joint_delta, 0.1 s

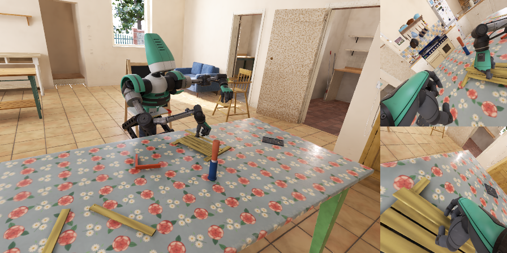R joints 67 14 -47 80 66 -91 -42, 544 2 809, -1 -18 -98, -1 98 -18, 15, tips 17 26 106, 17 67 108, 7 45 62, -10 43 55, -22 42 51. L joints 98 78 -69 114 95 -53 2, 549 239 1008, 22 -15 -96, -79 55 -27, 25, tips 16 -19 106, 17 -74 107, 6 -43 74, -10 -40 66, -21 -39 60. Torso joints 168. Base. Camera 1343 -1031 1424, -61 70 -38, 74 67 6

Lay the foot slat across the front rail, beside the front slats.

R529436472437472512514485t501505498i501494498m500500500r500500500l500500500 L500500500500500500500499t500500500i500500500m500500500l500500499 B500500500
